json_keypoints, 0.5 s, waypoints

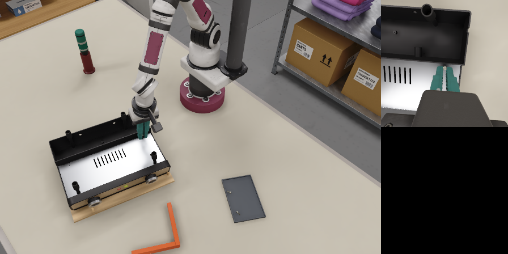R 316 58 81, 2 -17 -99, -96 27 -6, 6. Camera 692 695 970, -44 -48 -76, -75 66 1
{"arm": {"points": [314.2, 77.8, 199.6, 328.7, 54.3, 82.1, 303.9, 61.4, 80.5]}}

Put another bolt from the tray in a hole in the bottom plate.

{"arm": {"points": [312.9, 77.6, 195.0, 325.3, 55.0, 77.4, 306.1, 60.5, 76.0]}}
